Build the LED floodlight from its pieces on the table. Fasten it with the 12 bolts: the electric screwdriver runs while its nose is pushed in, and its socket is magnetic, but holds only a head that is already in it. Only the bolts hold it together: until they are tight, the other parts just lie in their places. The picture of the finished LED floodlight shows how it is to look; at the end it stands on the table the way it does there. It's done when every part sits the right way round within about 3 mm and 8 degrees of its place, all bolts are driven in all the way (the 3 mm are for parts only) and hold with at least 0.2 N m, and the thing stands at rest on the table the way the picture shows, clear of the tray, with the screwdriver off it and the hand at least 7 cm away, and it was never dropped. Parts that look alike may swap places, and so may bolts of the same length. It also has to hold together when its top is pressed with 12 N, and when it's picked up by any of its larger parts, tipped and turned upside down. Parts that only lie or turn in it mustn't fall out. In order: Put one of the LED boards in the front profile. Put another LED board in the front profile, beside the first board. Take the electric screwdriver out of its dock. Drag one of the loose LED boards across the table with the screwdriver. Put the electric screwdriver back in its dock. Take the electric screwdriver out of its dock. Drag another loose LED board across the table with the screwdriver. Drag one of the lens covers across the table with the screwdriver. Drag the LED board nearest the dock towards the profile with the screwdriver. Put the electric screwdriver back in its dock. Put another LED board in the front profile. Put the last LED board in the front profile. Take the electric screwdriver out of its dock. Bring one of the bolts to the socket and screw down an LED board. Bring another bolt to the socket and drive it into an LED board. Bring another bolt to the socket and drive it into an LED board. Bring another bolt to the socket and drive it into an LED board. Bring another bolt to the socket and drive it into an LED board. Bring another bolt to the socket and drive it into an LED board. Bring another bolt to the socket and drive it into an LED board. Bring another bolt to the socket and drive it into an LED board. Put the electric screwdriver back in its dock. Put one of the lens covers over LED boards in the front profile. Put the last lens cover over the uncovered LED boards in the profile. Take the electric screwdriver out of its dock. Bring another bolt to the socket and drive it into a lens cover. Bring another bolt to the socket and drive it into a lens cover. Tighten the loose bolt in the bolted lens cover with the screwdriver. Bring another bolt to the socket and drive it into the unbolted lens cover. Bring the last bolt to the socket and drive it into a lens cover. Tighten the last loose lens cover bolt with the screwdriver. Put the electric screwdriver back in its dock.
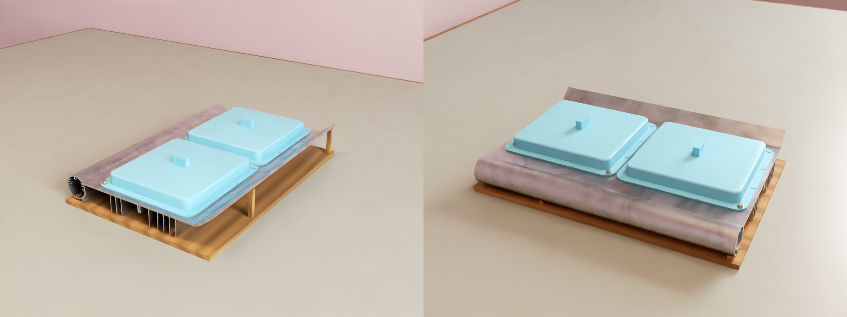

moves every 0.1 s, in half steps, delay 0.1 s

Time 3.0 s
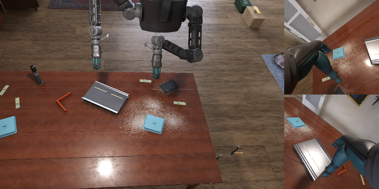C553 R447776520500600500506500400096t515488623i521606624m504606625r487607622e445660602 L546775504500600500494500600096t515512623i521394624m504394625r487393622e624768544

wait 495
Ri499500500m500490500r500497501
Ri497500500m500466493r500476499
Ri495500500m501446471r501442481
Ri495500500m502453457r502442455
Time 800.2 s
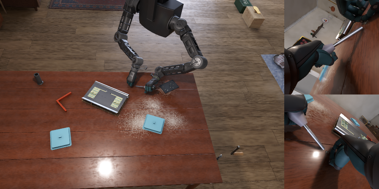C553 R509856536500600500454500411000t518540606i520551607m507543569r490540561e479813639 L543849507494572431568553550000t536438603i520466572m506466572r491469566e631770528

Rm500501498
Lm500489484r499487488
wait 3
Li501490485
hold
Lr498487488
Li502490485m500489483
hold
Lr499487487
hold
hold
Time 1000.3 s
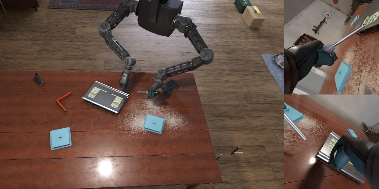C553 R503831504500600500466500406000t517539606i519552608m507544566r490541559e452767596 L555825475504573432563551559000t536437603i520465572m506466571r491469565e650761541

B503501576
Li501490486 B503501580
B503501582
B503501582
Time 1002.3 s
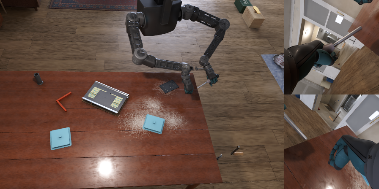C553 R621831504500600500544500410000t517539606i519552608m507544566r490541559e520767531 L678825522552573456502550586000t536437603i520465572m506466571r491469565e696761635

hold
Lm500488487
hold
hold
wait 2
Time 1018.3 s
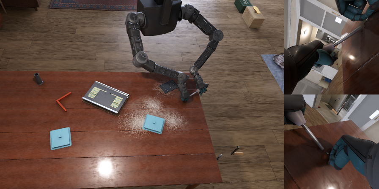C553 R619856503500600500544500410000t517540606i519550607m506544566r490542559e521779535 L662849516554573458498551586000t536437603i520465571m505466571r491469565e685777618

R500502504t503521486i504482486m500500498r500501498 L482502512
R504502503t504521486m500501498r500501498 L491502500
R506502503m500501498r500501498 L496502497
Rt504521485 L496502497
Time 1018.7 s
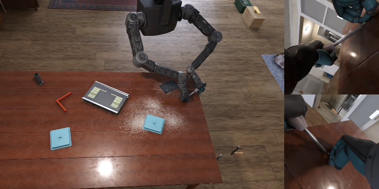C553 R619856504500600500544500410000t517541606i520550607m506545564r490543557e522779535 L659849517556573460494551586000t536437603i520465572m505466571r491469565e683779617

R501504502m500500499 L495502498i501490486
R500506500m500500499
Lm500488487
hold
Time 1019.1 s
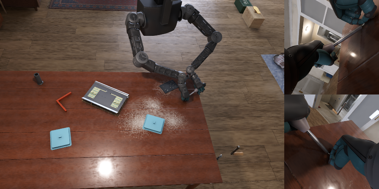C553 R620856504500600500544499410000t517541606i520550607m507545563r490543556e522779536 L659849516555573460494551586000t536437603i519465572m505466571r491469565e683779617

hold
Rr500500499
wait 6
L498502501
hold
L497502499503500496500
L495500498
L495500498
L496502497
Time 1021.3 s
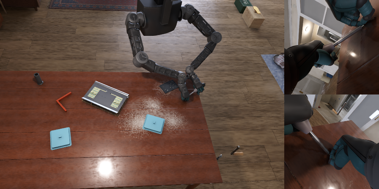C553 R620856504501600500544499410000t517541606i520550607m507545563r490543555e522779536 L657849516556573461494551586000t536437603i520465572m506466571r491470565e682780616

L506504506
L503502505
L501502502r499488486
L497502499
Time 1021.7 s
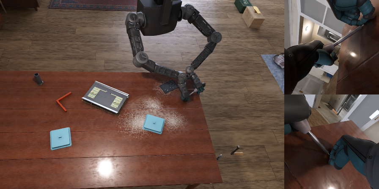C553 R620856504501600500544499410000t517541606i520550607m507545563r490543555e522779536 L658849516556573461493551586000t536437603i520465571m506466571r491470565e682780616

hold
L496500497
L496496497
hold
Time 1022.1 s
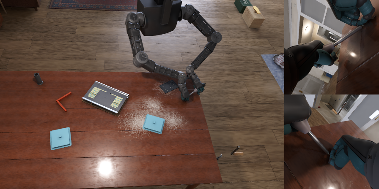C553 R620856504501600500544499410000t517541606i520550607m507545563r490543555e522779536 L658849516555573461493551586000t536437603i520465571m506466571r491469565e682780616

L497496499
L499500498
L502502499
L505504502
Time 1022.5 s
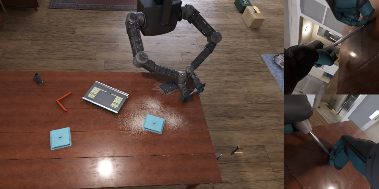C553 R620856504501600500544499410000t517541606i520550607m507545563r490543555e522779536 L657849516556573461494551586000t536437603i520465571m506466571r491469565e682780616

L506504503i502491486m500487488
L503502501
L500502500
L497502499e495498491
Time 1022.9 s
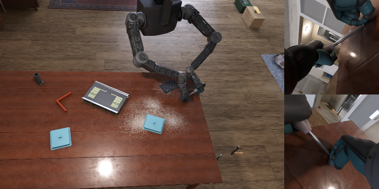C553 R620856504501600500544499410000t517541606i520550607m507545563r490543555e522779536 L658849516555573460494551586000t536437603i520465571m506466571r491469565e682780616

hold
L496498497
L496496497
L496494497i501491486
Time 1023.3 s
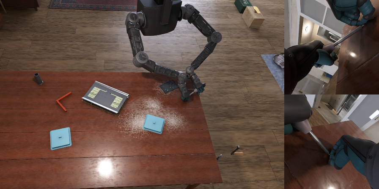C553 R620856504501600500544499410000t517541606i520550607m507545563r490543555e522779536 L657849516555574461494551586000t536437603i520465571m506466571r491469565e682780616

L499494498
L504494503
L508492507
L514490509
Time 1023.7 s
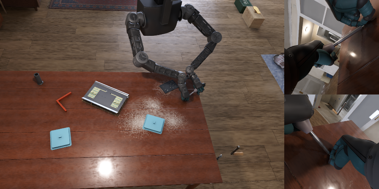C553 R620856504501600500544499410000t517541606i520550607m507545563r490543555e522779536 L657848516556573461494551586000t536437603i519465571m506466571r491469565e683779616

L516486509
L518484513
L518484513m499488487
hold
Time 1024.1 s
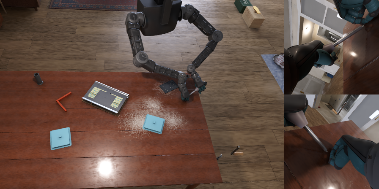C553 R620856504501600500544499410000t517541606i520550607m507545563r490543555e522779536 L661846518557573461494551586000t536437603i519465571m506466571r491469565e686777620

hold
hold
hold
hold
hold
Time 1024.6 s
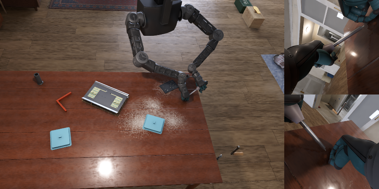C553 R620856504501600500544499410000t517541606i520550607m507545563r490543555e522779536 L662845519557573461494551586000t536437603i519465571m505466571r491469565e686777620

hold
hold
Lm500487488
Lr499488486
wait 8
Lm500487487
Li502491486
hold
hold
hold
hold
hold
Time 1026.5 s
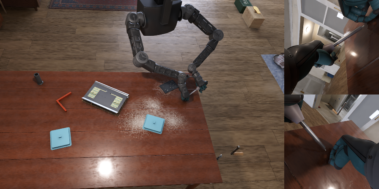C553 R620856504501600500544499410000t517541606i520550607m507545563r490543555e522779536 L662845519557573461494551586000t536437603i520465571m505466571r491469565e686777620

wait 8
Lm501487487
hold
hold
hold
hold
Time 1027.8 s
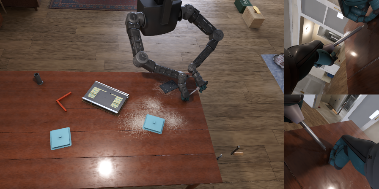C553 R620856504501600500544499410000t517541606i520550607m507545563r490543555e522779536 L662845519557573461494551586000t536437603i520465571m506466571r491469565e686777620

Lm499487488
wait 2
R500504500 L503498501i501490486
R498488501 L507492505
R492466502 L514484509500500500500e511484508
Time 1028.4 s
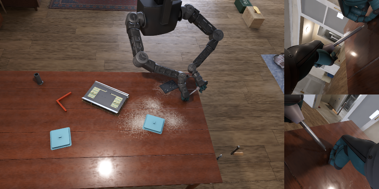C553 R620856504501600500544500410000t517541606i520550607m507545563r490543555e522779536 L662845519557573461494551586000t536437603i520465571m505466571r491469565e686777620

R479438511504502498500i504481485 L517464507500502496500
R461422524508504493500 L521444505501504493500
R442430536512506489500t503516489i503486489m500499502r500499502e418472479 L523422505504504491500
R429448545514508488500t501506496i501496496m500499506r500498506 L526408506506506485500
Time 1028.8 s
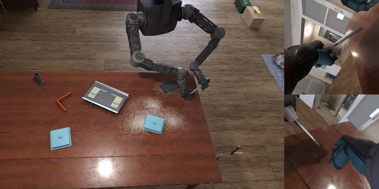C553 R614842508504600503542501409000t517541606i520550607m507545563r490543555e509773531 L666836520559570460498550586000t536437603i519465571m505466571r491469565e691770625

R417470549513510486500t500496500i499506500m500499510r500499507 L529408487508512473500m500488487e522446515
R410488551512512484500i499506501m500499509r500500507 L529418466513518461500
R404498550508514485500t500493501i498508501r500499505 L524428448515522451500i502490486
R401500549504514486500e393500526 L519436442515526444500e496458472
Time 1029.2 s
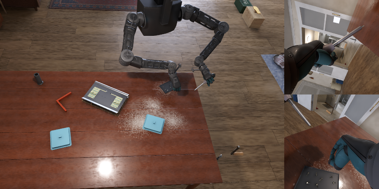C553 R596837519516598511535505406000t517538606i519556608m507543573r490541564e486773533 L673817516570558458518542589000t536437603i519465571m505467571r491469565e694760625

R403494548501512488500 L515442440516526441500
R409482542499510489500i500501500 L510446438519526442500
R430476534498508492500 L500454441517526443500
R453474523497504495500 L494462447516526446500e485464465
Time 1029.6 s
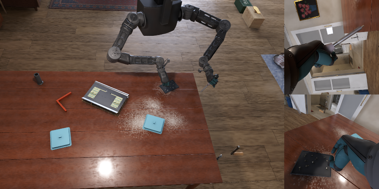C553 R576834529525596509527502404003t517534606i518560608m507543574r490540566e466771540 L676804503580530449549516586000t536437603i520465571m506467571r491469565e692752618

R477482512 L495472457515520456500
L497480470510514467500
L499492485505508484500
L500498496503504496500m500487488
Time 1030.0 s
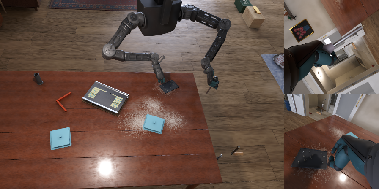C553 R572831531527596507526500403003t517534606i518560608m507543574r490540566e462770542 L675798495579512440561493579000t536437603i520465571m506467571r491469565e689748614

hold
hold
L499498498
hold
hold
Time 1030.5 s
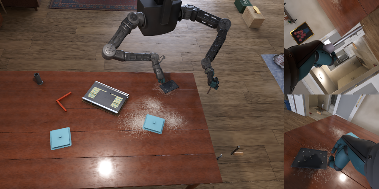C553 R572831531527596507526500403003t517534606i518560608m507543574r490540566e463770542 L674798494579510439562491578000t536437603i520465571m506466571r491469565e689747613

B500501499
B500501494
L503498501 B500500486
B500499476
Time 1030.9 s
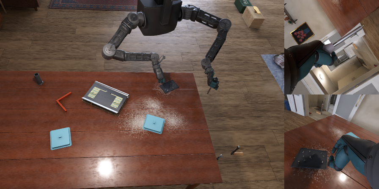C553 R570831531527596507524500403003t517534606i518560608m507543574r490540566e461770543 L672798492577510438563491577000t536437603i520465571m506466571r491469565e689747611

B500500466
B500500458
R503500501500502500500 B500500451
B500500443
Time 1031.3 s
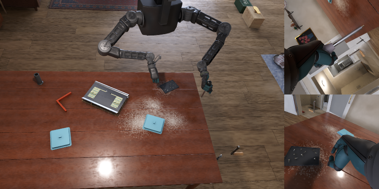C553 R559831530528596504514500401003t517534606i518560608m507543574r490540566e453770552 L657798481571510430571491570000t536437603i520465571m506466571r491469565e686747600

B500500436
R499500498 B500500431
B500500427
B500500423
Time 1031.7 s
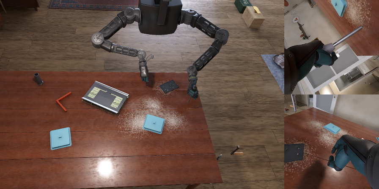C553 R538831532528596498494500400003t517534606i518560608m507543574r490540566e439770572 L624798465556510418583491555000t536437603i520465571m506466571r491469565e676747577

B500500420
B500500418
B500500418
B500500419
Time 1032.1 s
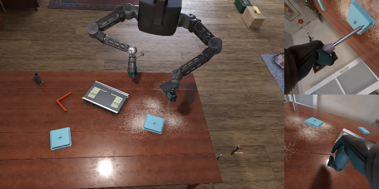C553 R509831541526596491467500406003t517534606i518560608m507543574r490540566e424770610 L574798453532510406595491531000t536437603i520465571m506466571r491469565e652747545

B500500420
B500500423
B500500427
B500500431
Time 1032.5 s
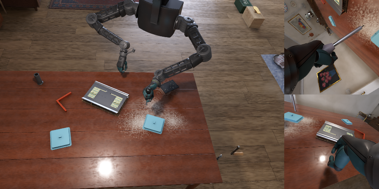C553 R487831555523596485446500416003t517534606i518560608m507543574r490540566e421770642 L530798454509510401599491508000t536437603i520465571m506466571r491469565e628747525

Lm499487488 B500500437
B500500444
B500500451
B500500459
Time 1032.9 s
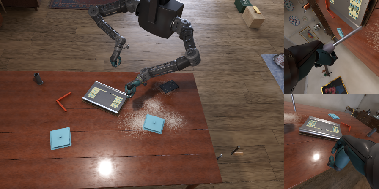C553 R475831567521596482434500425003t517534606i518560608m507543574r490540566e422770661 L501798461494510401599491493000t536437603i520465571m505466571r491469565e611747517

B500500468
B500500477
B500500485
hold
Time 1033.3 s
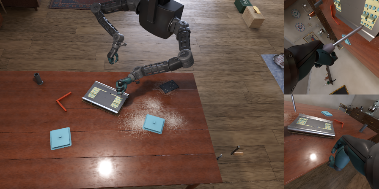C553 R469831575519596480427500432003t517534606i518560608m507543574r490540566e426770676 L485798467484510402598491483000t536437603i520465571m505466571r491469565e597747511

hold
hold
Lm500487488
hold
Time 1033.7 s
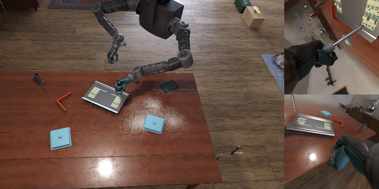C553 R469831575519596480427500432003t517534606i518560608m507543574r490540566e426770676 L485798467484510402598491483000t536437603i520465571m505466571r491469565e597747511

hold
hold
hold
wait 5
L494506501
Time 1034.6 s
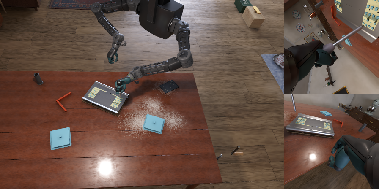C553 R469831575519596480427500432003t517534606i518560608m507543574r490540566e426770676 L485798467484510402598491483000t536437603i520465571m505466571r491469565e597747511

L485516506502502499500
L485528506
L492538502
L498544501
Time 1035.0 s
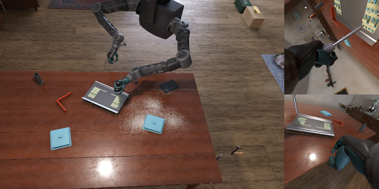C553 R468831575519596480427500432003t517534606i518560608m507543574r490540566e426770676 L483802468483511402598490482000t536437603i520465571m505466571r491469565e594751512

L499540503
L501526502
Lm500487488
hold
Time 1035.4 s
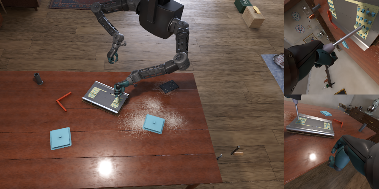C553 R469831575519596480427500432003t517534606i518560608m507543574r490540566e426770676 L483810468483511402598490482000t536437603i520465571m505466571r491469565e593754512

hold
hold
hold
hold
hold
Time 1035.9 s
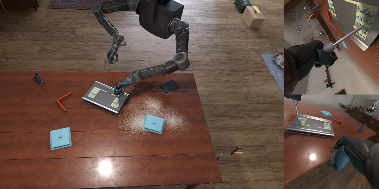C553 R469831575519596480427500432003t517534606i518560608m507543574r490540566e426770676 L483810468483511402598490482000t536437603i520465571m506466571r491469565e593754512

hold
hold
Li501490486
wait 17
Li502490486
hold
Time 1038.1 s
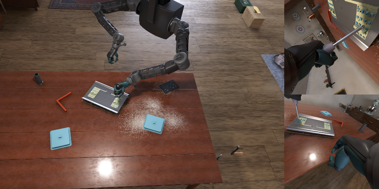C553 R469831575519596480427500432003t517534606i518560608m507543574r490540566e426770676 L483810468483511402598490482000t536437603i520465571m506466571r491469565e593754512

hold
hold
hold
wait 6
L500502500503500501500
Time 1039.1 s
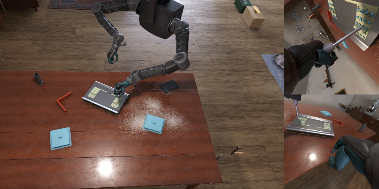C553 R469831575519596480427500432003t517534606i518560608m507543574r490540566e426770676 L483810468483511402598490482000t536437603i520465571m506466571r491469565e593754512

L500506500e496498500
L502508499
L499506498
hold
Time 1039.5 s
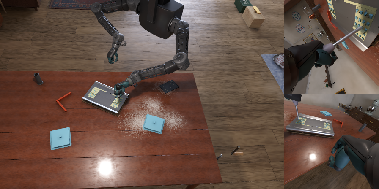C553 R468831575519596480427500432003t517534606i518560608m507543574r490540566e426770676 L483811468483511402598491482000t536437603i520465571m506466571r491469565e592755512

L500502500
hold
L500502500
L500502500
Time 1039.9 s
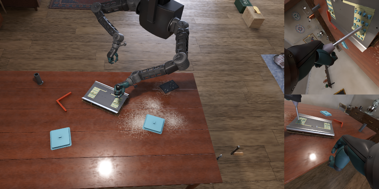C553 R469831575519596480427500432003t517534606i518560608m507543574r490540566e426770676 L483812468483511402598491482000t536437603i520465571m506466571r491469565e592755512

L500502500
L501502502
L501504502
L501506502
L500500500
hold
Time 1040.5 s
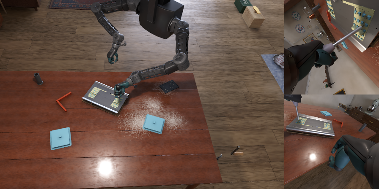C553 R468831575519596480427500432003t517534606i518560608m507543574r490540566e426770676 L483812468483512402598491482000t536437603i520465571m505466571r491469565e592755512

hold
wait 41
L499502498
hold
L500502496
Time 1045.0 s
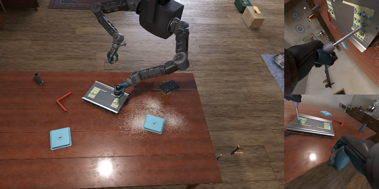C553 R469831575519596480427500432003t517534606i518560608m507543574r490540566e426770676 L483812468483512402598491482000t536437603i520465571m505466571r491469565e592755512

hold
L501500497
L501500497
hold
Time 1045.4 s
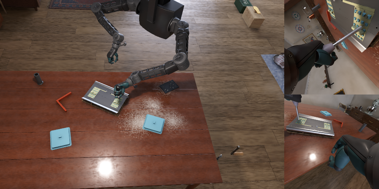C553 R468831575519596480427500432003t517534606i518560608m507543574r490540566e426770676 L483812468483512402598491482000t536437603i520465571m505466571r491469565e592755512

L500500500
L501498502
L502496504
hold
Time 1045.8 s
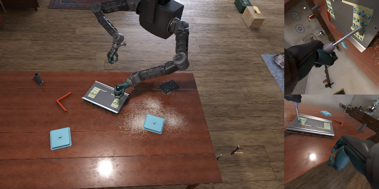C553 R468831575519596480427500432003t517534606i518560608m507543574r490540566e426770676 L483812468483512402598491482000t536437603i520465571m506466571r491469565e592756512

L499498503500500500500
Li501491486
hold
hold
